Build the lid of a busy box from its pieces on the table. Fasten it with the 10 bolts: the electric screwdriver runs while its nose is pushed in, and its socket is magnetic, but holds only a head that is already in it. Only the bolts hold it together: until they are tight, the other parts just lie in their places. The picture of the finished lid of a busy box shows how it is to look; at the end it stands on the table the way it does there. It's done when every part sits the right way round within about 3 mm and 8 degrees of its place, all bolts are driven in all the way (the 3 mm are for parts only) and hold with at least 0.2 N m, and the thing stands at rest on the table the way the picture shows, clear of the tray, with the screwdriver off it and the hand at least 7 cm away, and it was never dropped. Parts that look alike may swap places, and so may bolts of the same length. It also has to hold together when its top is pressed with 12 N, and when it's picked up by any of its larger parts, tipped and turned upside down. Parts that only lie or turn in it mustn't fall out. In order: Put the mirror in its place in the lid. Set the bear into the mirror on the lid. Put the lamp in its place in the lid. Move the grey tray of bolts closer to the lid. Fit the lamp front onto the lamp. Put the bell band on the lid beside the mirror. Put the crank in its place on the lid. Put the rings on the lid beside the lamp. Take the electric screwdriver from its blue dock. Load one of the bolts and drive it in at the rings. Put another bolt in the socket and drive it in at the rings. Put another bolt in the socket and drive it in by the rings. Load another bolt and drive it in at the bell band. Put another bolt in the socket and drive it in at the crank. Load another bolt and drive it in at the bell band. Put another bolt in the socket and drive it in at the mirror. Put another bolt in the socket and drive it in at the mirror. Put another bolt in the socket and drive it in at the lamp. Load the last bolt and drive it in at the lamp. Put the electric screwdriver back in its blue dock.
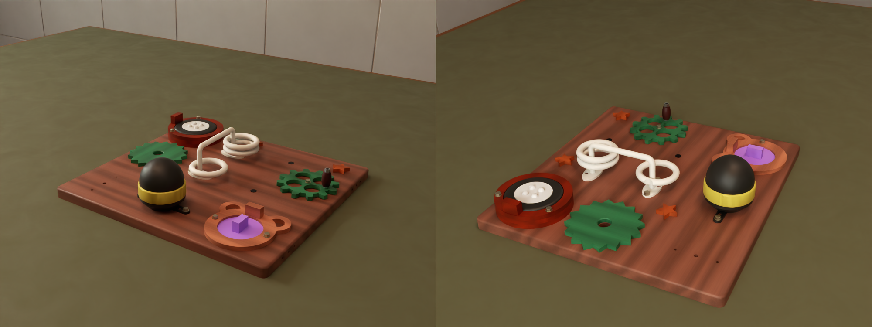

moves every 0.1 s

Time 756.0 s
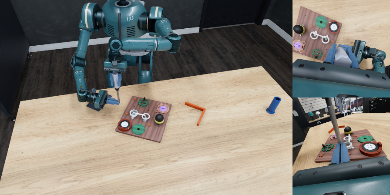C546 R460736473598513488487503401002e384730553 L458704469498594467401503516028e532662506

hold
hold
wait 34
R500499500499500500514
R500499500499500500507
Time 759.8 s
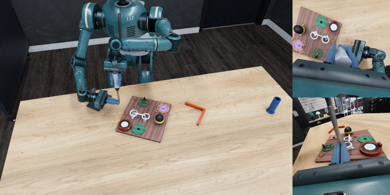C546 R460736473598513488487503401002e384730553 L458704469498594467401503516028e532661506

hold
hold
R499499500
R496499500 L500499501
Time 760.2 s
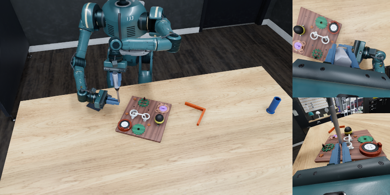C546 R460736474598513488487503401007e384730553 L458704468497594466401503516028e532662506

R491498500 L500497502
R484498502 L501494501
R476499504 L500491498
R467498506 L500490491
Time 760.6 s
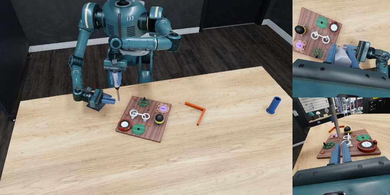C546 R454735474598513488487502401008e380729554 L459702468498594467401503516028e532661506

R461497506 L500494483
R461497506 L500500472
R465497506 L500506463
R475497505 L499509457
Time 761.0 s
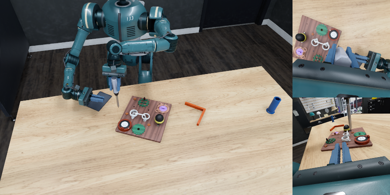C546 R436733477598513487487503401008e371728559 L458703455498594467401503516028e528661505

R486498503 L500512456
R494499501 L500515463
L500517472
L500518484
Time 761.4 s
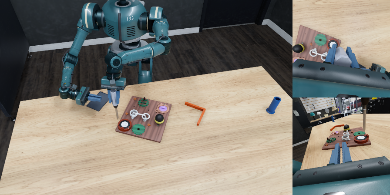C546 R434733478598513488487503401008e370728560 L458710440498594467401503516028e520664504

L500517493
L501517498
L501515500
L500510500
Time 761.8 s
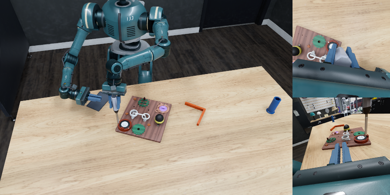C546 R434733478598513488487503401008e370728559 L458717439498594466401503516028e519668504

L500506501
hold
hold
hold
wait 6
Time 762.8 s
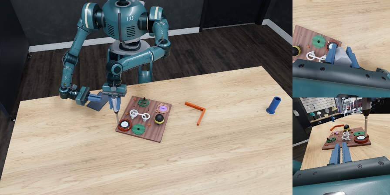C546 R434733478598513488487503401008e370728559 L458718439498594467401503516028e519669504

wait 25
L499500500
L499501500
L499503501
L500505501
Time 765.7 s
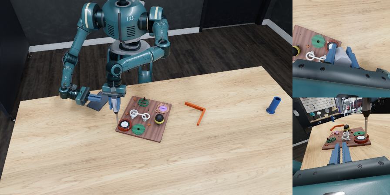C546 R434733478598513488487503401008e370728559 L458719439498594467401503516028e519669504

L500506501
L500506500
L500505500
L500503500
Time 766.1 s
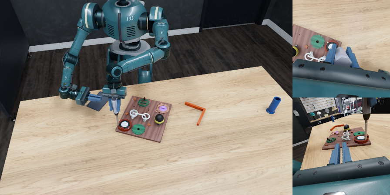C546 R434733477598513488487503401008e370728559 L458722439498594467401503516028e519671504

L500501501
L500500501
hold
L500500500
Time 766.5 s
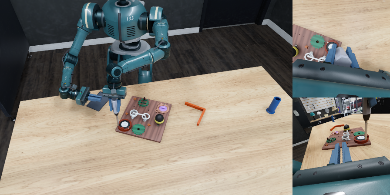C546 R434733478598513488487503401008e370728559 L458722439498594466401504516028e519671504

hold
hold
hold
L500501501
hold
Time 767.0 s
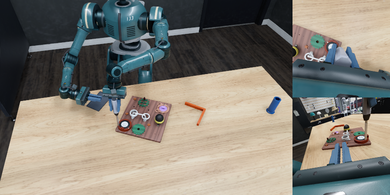C546 R434733478598513488487503401008e370728559 L458722440498594466401504516028e519671504

L500503500
L501504500
L501505500
L501505500
L500505500
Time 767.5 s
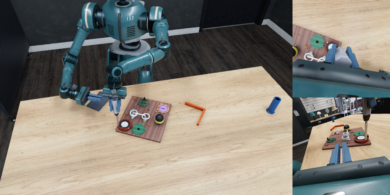C546 R434732478598513488487502401008e370728559 L458723440498594466401503516028e520671504

hold
L500505500
hold
hold
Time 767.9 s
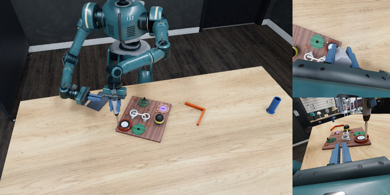C546 R434732478598513488487502401008e370728559 L458723440498594466401503516028e520671504

L500505500
hold
hold
hold
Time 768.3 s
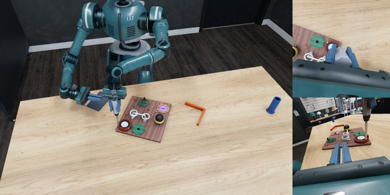C546 R434732478598513488487502401008e370728559 L458723440498594466401504516028e519671504

L500505500
hold
hold
hold
